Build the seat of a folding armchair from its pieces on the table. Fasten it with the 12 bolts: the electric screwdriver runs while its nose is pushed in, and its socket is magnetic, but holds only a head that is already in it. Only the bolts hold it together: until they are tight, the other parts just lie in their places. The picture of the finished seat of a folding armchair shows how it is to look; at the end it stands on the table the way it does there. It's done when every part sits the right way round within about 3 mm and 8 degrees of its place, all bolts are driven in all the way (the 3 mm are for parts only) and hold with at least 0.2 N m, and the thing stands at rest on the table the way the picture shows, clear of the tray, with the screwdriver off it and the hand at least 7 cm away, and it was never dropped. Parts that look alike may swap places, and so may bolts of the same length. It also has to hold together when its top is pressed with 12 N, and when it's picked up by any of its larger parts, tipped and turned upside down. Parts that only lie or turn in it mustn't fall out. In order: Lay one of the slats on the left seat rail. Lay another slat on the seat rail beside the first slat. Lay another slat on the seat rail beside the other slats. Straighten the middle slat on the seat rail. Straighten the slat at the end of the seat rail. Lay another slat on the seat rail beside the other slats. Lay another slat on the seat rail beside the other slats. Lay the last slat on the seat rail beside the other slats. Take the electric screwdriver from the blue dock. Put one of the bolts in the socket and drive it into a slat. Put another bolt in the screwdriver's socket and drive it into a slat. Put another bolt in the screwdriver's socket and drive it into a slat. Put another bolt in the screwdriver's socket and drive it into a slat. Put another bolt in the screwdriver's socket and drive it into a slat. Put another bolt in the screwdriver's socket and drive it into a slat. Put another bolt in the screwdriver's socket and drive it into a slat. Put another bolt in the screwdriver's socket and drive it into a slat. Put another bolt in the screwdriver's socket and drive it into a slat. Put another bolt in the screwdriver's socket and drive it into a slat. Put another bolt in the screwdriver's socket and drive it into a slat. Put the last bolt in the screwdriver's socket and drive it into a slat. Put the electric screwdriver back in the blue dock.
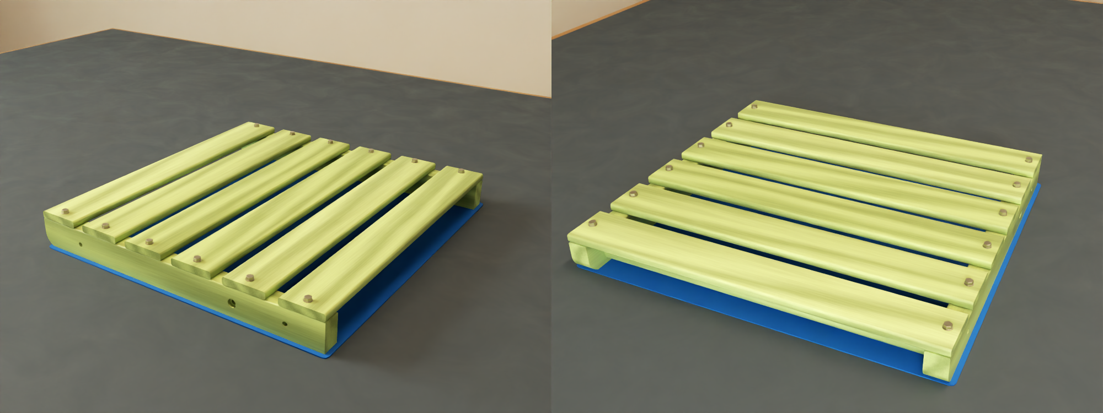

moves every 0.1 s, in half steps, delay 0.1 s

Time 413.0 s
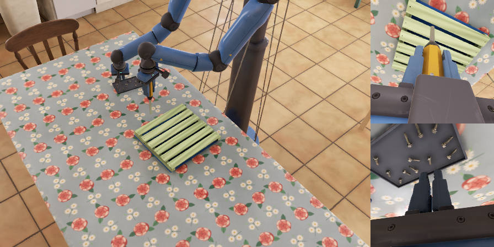C547 R416843651495593537401500487009e484752656 L464787563500600500559501581029e540749576

R502520501500504500500
R500514500
R500510500
R502508501
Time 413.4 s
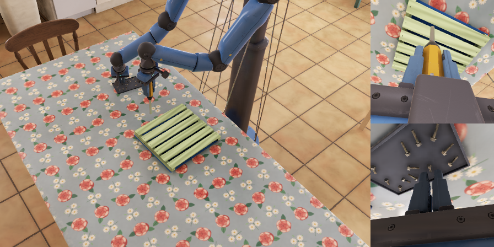C547 R416847651496593538401500489009e481750654 L464787563500600500559501581029e540749576

R502506501
R500506500
R500506500
R500504500
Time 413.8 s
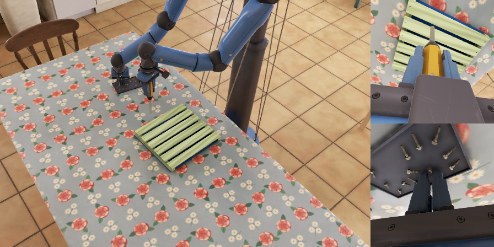C547 R417849651496593537401500489009e480750654 L464787563500600500559501581029e540749576

hold
hold
R500502500500500500491
hold
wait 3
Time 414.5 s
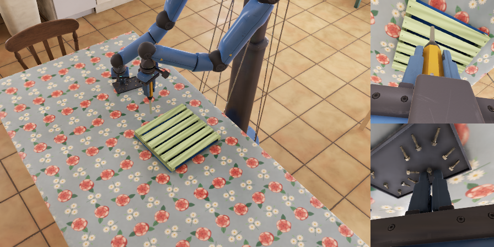C547 R416849651496593538401500489009e479749654 L464787563500600500559501581029e540749576

R502504501
hold
hold
hold
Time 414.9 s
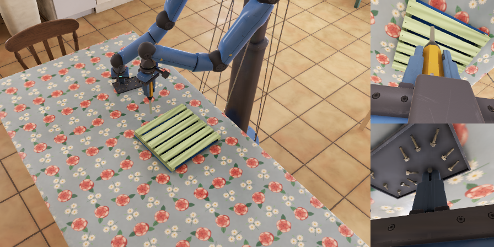C547 R416849651495593538401499489002e479749654 L464787563500600500559501581029e540749576

hold
R503502500
R499502494
R497500490500500500514
R496500492499500502508
hold
